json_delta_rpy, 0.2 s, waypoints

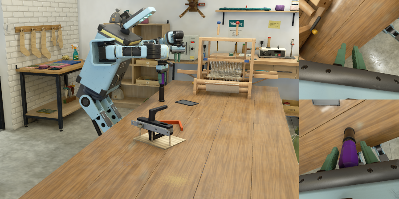R 386 34 154, 1 0 -100, -25 -97 -1, 55. L 440 340 267, 0 0 -100, -87 -50 0, 17. Base. Camera 938 -2394 637, -25 94 -24, 97 26 1

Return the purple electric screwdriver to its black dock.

{"right": {"position": {"x": -0.1, "y": -0.6, "z": 13.7}}, "left": {"rotation": {"roll": 0.0, "pitch": -0.1, "yaw": 0.0}}, "base": {"forward": -0.2, "left": 0.1, "turn_left": 0.0}}
